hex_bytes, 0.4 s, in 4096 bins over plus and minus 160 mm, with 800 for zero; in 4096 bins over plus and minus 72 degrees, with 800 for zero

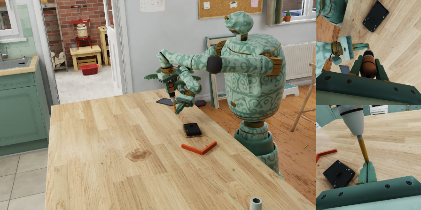R 73 725 1715, -59 50 -63, -73 0 68, 2. L 42 572 1684, 13 98 17, -83 20 -52, 34. Base. Camera 1566, -2 37 93, 100 6 0

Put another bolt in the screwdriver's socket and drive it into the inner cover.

800800800800800800FFF8097FB7E9800800800FF4800800800
